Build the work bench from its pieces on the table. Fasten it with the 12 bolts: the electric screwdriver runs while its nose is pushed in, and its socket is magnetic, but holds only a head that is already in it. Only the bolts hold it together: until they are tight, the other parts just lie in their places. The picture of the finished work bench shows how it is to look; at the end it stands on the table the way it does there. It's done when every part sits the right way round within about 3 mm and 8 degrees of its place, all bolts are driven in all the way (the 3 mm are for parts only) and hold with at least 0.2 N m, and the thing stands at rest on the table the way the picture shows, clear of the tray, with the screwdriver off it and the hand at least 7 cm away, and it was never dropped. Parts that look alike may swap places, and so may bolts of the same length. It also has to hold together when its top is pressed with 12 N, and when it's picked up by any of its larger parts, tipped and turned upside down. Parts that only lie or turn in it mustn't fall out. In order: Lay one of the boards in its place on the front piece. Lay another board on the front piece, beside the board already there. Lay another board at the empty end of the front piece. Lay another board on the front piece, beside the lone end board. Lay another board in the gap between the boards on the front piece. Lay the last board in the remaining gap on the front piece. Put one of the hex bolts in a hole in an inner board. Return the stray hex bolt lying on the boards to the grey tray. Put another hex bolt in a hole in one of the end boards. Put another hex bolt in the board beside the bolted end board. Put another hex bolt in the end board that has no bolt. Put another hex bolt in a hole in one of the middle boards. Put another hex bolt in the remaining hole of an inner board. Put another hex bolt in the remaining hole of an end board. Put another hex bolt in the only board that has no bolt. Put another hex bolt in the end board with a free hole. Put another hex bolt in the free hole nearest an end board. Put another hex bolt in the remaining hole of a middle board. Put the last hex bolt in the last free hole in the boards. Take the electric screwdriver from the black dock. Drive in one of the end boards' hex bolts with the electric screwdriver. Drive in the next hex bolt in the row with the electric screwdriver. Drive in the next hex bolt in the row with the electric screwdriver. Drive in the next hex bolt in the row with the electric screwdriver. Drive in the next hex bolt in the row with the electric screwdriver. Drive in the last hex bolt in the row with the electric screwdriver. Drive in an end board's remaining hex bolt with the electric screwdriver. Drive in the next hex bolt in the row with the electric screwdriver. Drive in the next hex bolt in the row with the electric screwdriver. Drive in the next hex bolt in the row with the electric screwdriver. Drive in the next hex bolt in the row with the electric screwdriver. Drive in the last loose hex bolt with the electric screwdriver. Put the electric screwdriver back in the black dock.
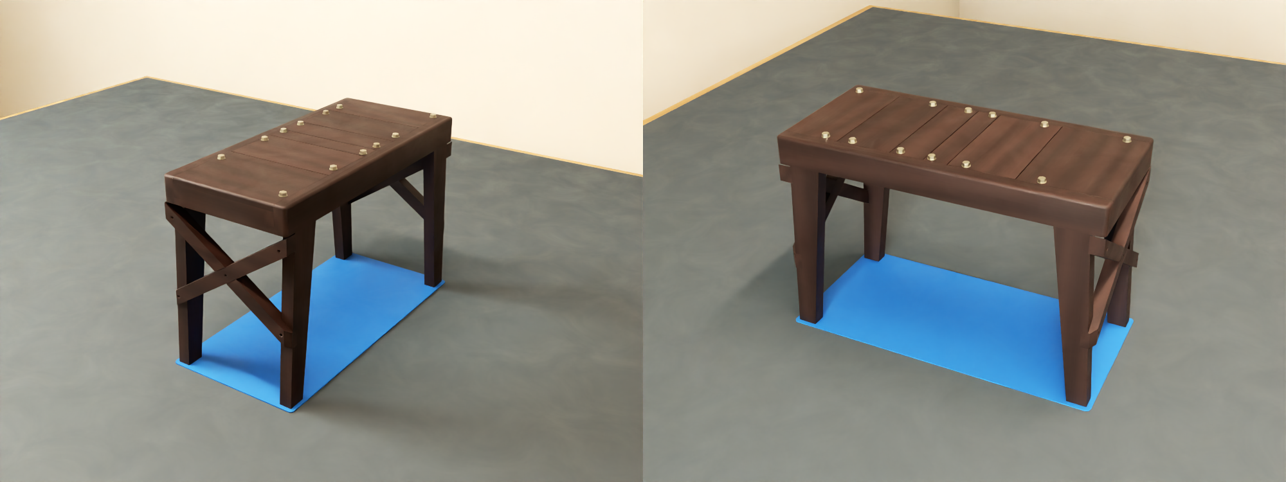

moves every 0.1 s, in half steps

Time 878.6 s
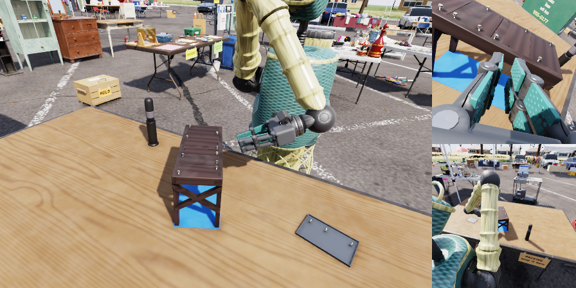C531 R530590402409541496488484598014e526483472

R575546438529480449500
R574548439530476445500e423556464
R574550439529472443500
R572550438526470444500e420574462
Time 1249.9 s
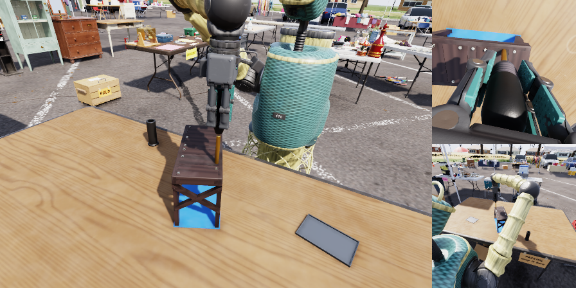C531 R507556378499600500479499402033e473494493

hold
hold
hold
hold
hold
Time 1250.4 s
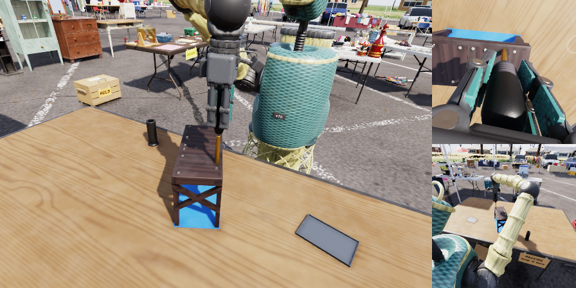C531 R507556378499600500479499402033e473494493

hold
hold
hold
hold
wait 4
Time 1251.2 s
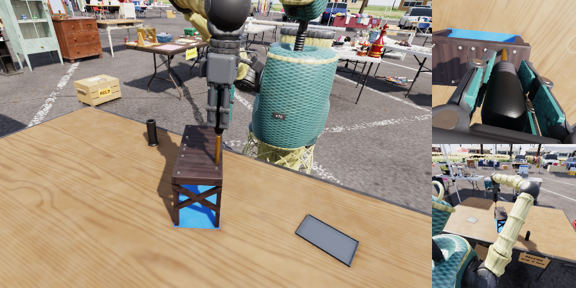C531 R507556378499600500479499402033e473494493

hold
hold
hold
hold
R498508499e493508496
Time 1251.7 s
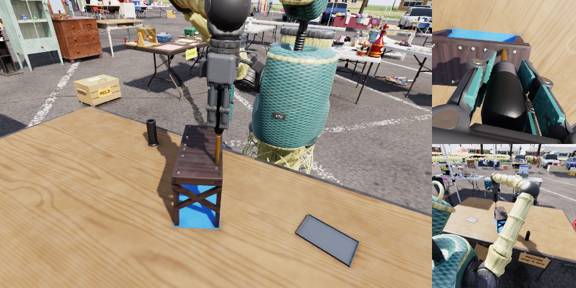C531 R507556378499600500479499402033e473494493

R498502499
R498494499
R500488500
R503482500
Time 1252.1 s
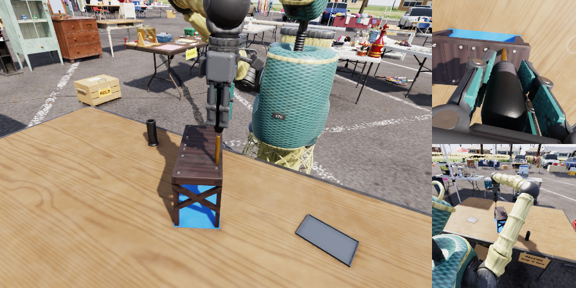C531 R507555377500600500479500402033e473494493

R502474501
R501472514
R501476527e491492524
R501484540
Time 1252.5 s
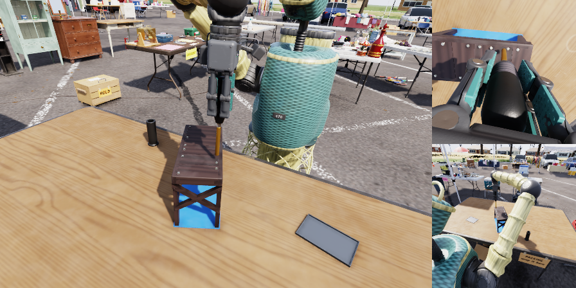C531 R507549381499600500479499402033e473492496

R500492547
R501502537
R502506520
R501506506
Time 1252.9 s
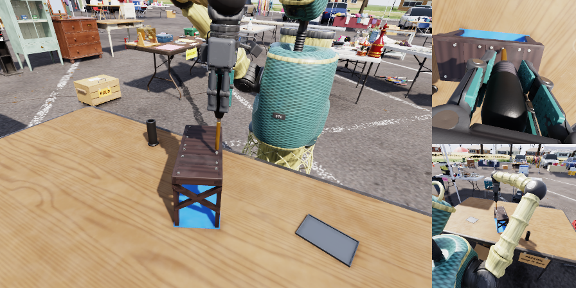C531 R507550388499600500479499402033e470490502

hold
hold
hold
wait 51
R503504500
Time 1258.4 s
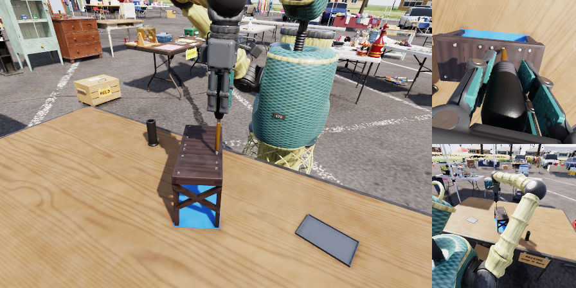C531 R507550388499600500479500402033e470490502

R504508501
R502508501
R502506501
R502504501e494506498
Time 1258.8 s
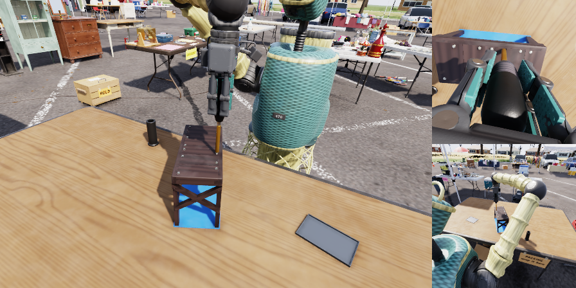C531 R508553388499600500479500402033e470491502

hold
R502500501
R502500504
hold
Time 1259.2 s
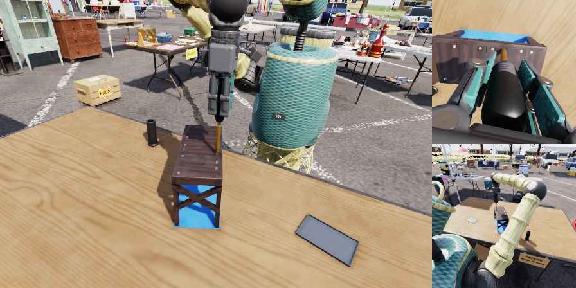C531 R508553388499600500479499402033e469491502

R500502503
hold
R500504500
R501506498
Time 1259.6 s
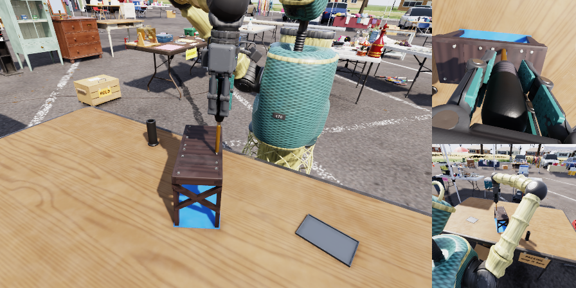C531 R508553389499600499479499402033e469491503

R501508498
R501510498
R503510500
R500510500
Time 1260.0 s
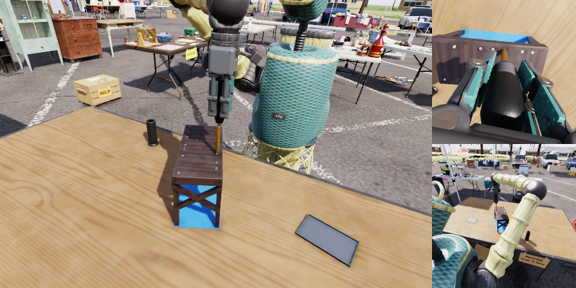C531 R508554389499600500479500402033e469491502

hold
R501508498
R501510498
hold
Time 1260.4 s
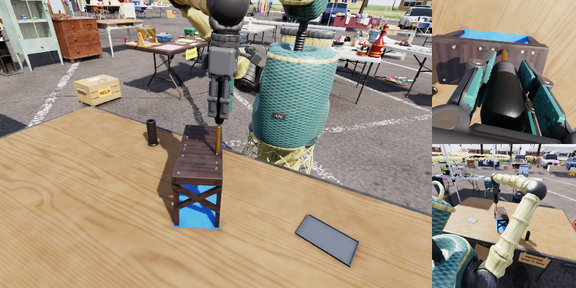C531 R508554389499600500479500402033e469491502

hold
hold
hold
R500510500
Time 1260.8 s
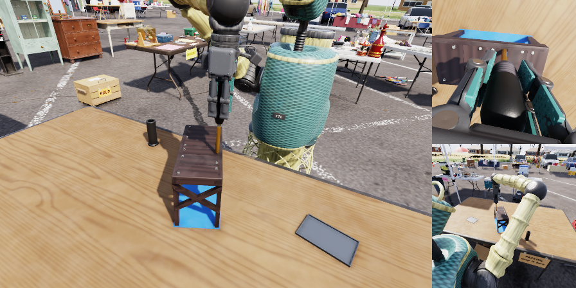C531 R508554389499600500479500402033e469491502

hold
hold
hold
hold
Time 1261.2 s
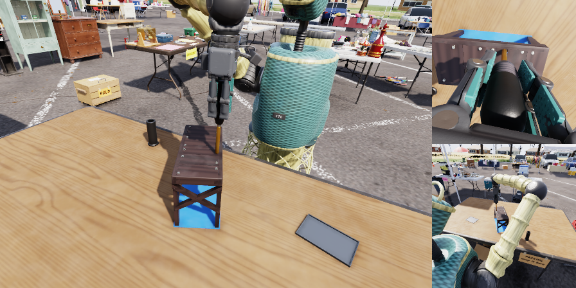C531 R508555389499600500479499402033e469491502

hold
R501508498
hold
hold
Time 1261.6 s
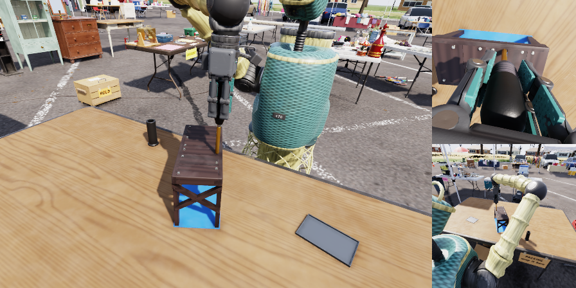C531 R508555389499600500479500402033e469491502

hold
hold
R501510498
hold
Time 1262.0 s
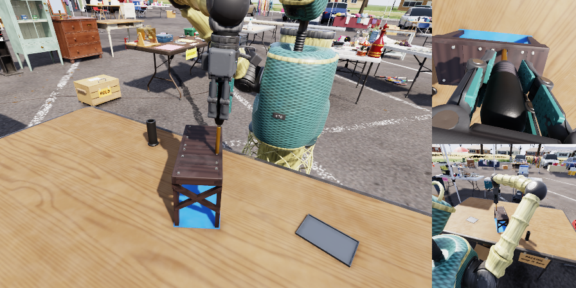C531 R508555389499600500479500402033e469491502

hold
hold
hold
hold
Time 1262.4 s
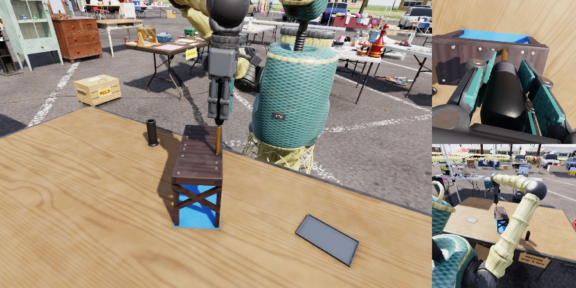C531 R508555389499600500479500402033e469491502

hold
hold
R500508500
hold
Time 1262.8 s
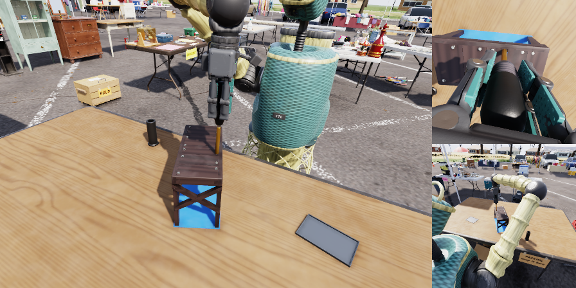C531 R508555389499600500479500402033e469491502

hold
R501508498
hold
hold
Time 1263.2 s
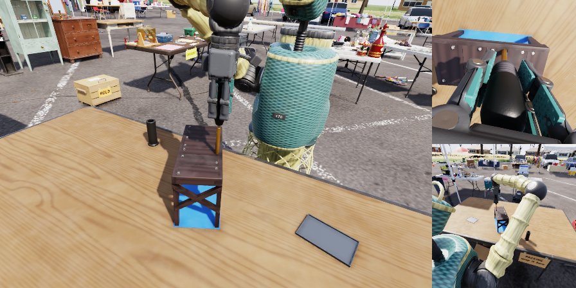C531 R508555389499600500479500402033e469491502

hold
R500508497
hold
hold
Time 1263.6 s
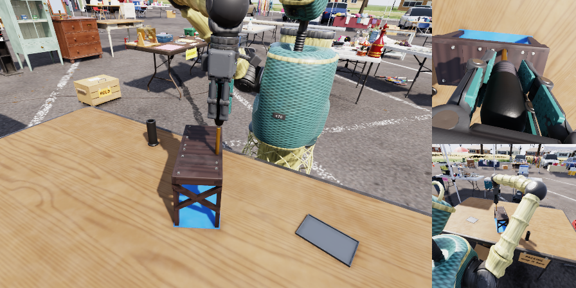C531 R507555389499600500479500402033e469491502

R500508500
hold
R501508498
hold
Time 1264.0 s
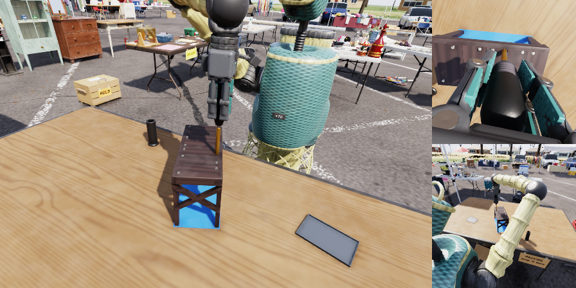C531 R507556389499600500479500402033e469491502

R501510498
hold
hold
hold
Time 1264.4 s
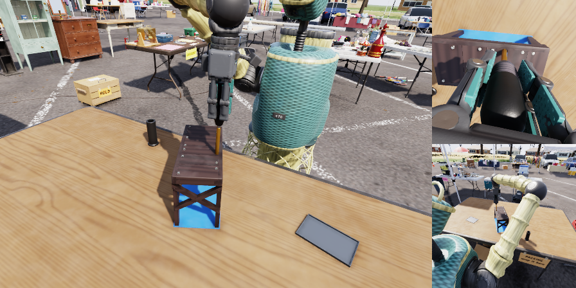C531 R508556389499600500479500402033e469491502

hold
hold
hold
hold
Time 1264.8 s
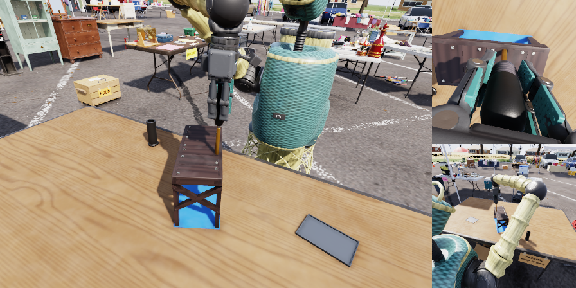C531 R508556389499600500479500402033e469491502

hold
hold
hold
hold
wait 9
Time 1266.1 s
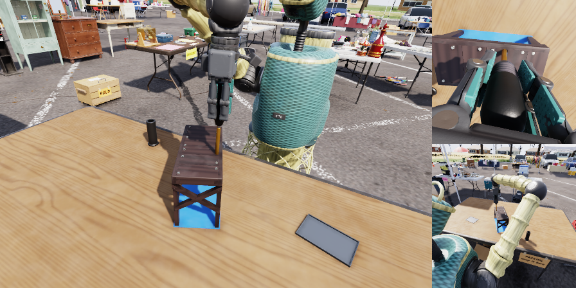C531 R508556389499600500479500402033e469491502

hold
hold
hold
hold
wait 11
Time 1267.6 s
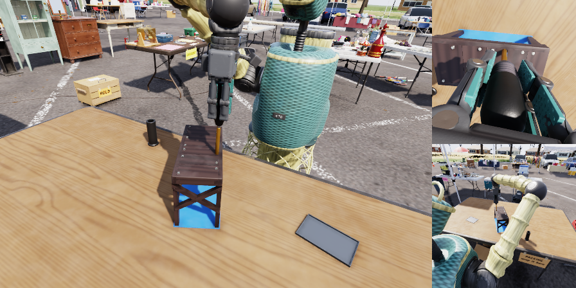C531 R508556389499600500479500402033e469491502

hold
hold
hold
hold
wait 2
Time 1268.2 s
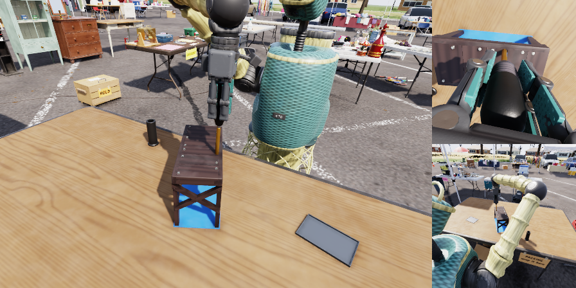C531 R508556389499600500479500402033e469491502

hold
hold
hold
hold
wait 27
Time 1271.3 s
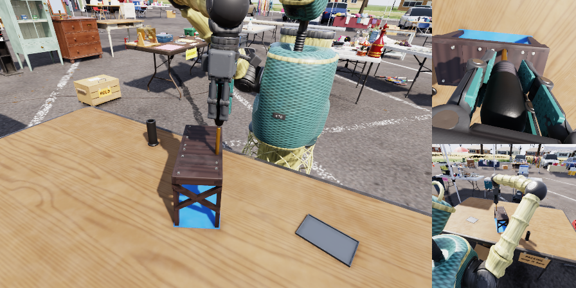C531 R508556389499600500479500402033e469491502

hold
hold
hold
hold
hold
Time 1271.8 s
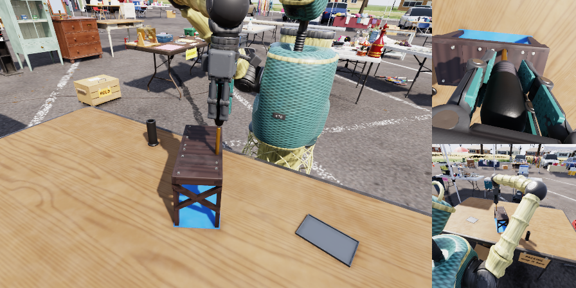C531 R508556389499600500479500402033e469491502

hold
hold
hold
hold
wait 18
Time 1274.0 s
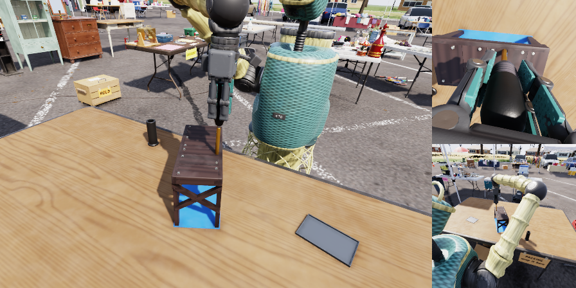C531 R508556389499600500479500402033e469491502

hold
hold
hold
hold
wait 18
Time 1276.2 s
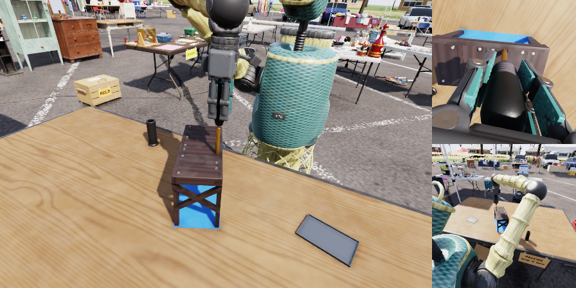C531 R508556389499600500479500402033e469491502

hold
hold
hold
hold
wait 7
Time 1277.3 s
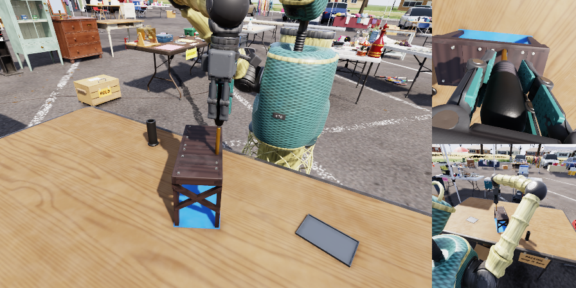C531 R508556389499600500479500402033e469491502

hold
hold
hold
hold
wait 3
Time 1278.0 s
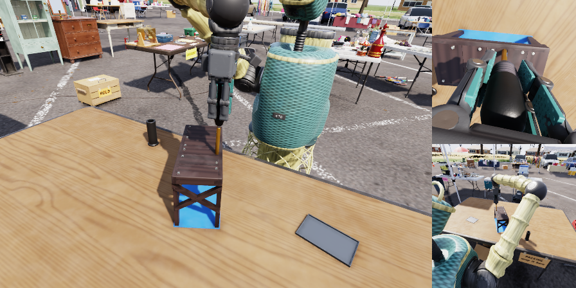C531 R508556389499600500479500402033e469491502

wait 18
R501506498
R501500498
R501492498
R500486500e497502500
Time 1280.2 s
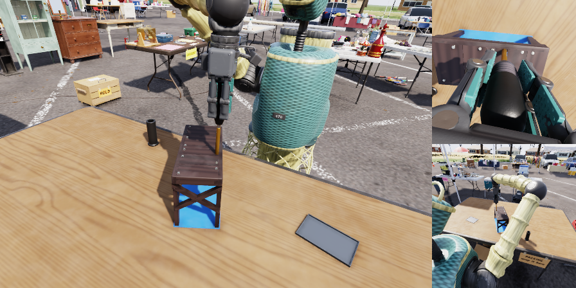C531 R508555389499600500479500402033e469491502

R500478500
R500466503
R502470517
R503484534
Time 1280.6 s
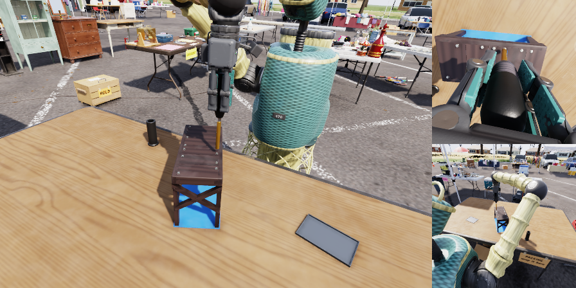C531 R508550390499600500479500402033e469490504

R499496536e484498528
R499504523
R501508508
hold
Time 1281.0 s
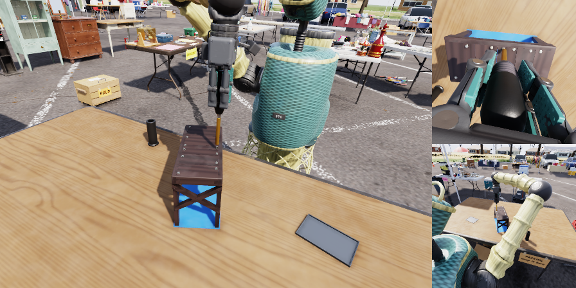C531 R507550395499600500479500402033e467490508

hold
R502496501
hold
hold
hold
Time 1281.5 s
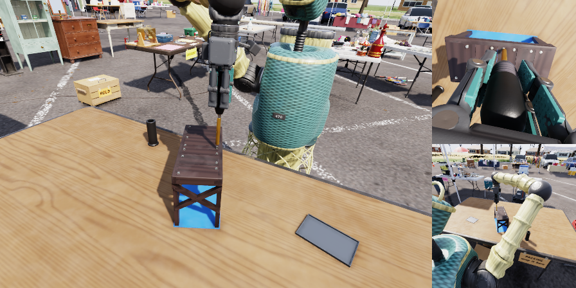C531 R508550395499600500479500402033e467490508

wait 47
R500500500
R500506503
R500510503
R500508500
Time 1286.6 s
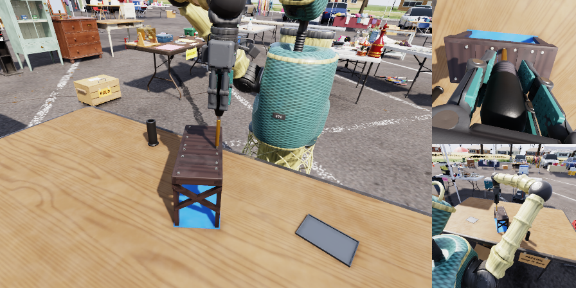C531 R507552395499600500479500402033e466490508

R501504498
R503502500
R502502501
R500502503
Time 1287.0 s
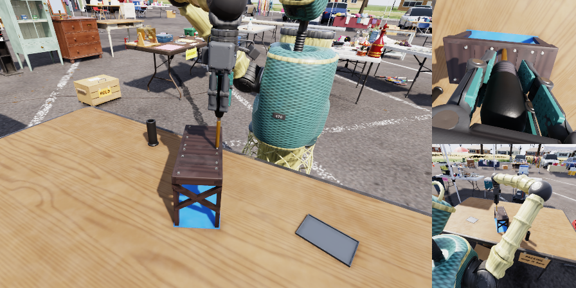C531 R507553395499600500479499402033e466490508

R502506501
R502508501
R500508500
R500510500
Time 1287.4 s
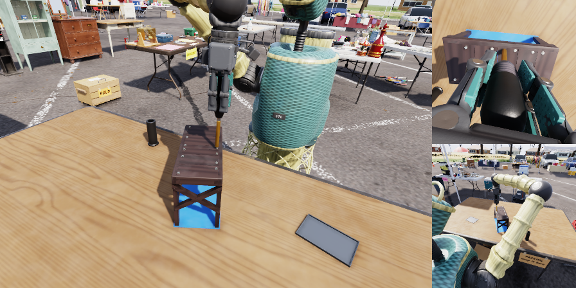C531 R507553396499600500479499402033e466490509

hold
R501510498
R500510497
R500510500
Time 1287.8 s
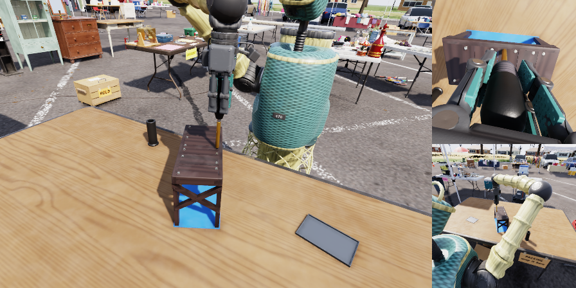C531 R508554396499600500479500402033e466490508

R500508500
hold
R501508498
hold
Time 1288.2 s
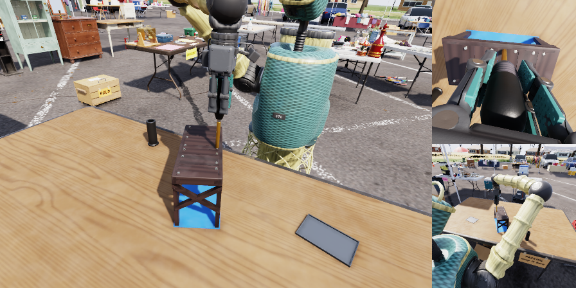C531 R508554396499600500479499402033e466490508

hold
hold
R500508500
hold
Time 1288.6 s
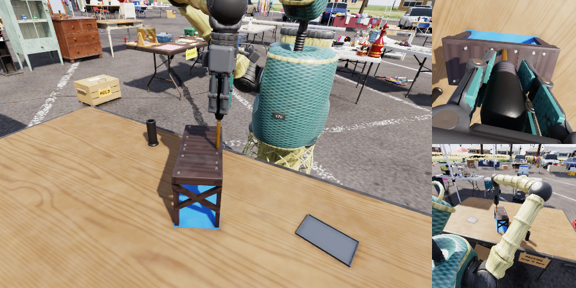C531 R508555396499600500479499402033e466490508

hold
hold
hold
R501508498
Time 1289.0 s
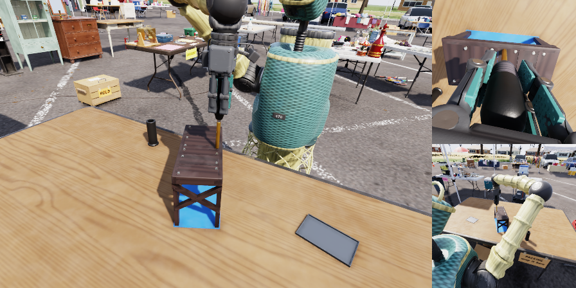C531 R508555396499600499479499402033e466490508

hold
hold
R500508500
hold
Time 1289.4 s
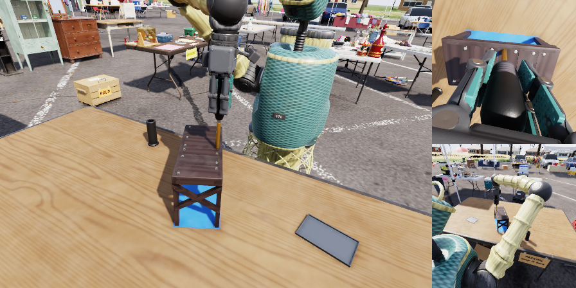C531 R508555396499600499479499402033e466490508

hold
hold
R501508498
hold
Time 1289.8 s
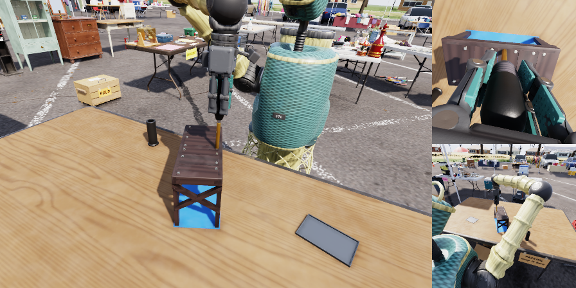C531 R508555396499600500479499402033e466490508

hold
R500508500
hold
hold
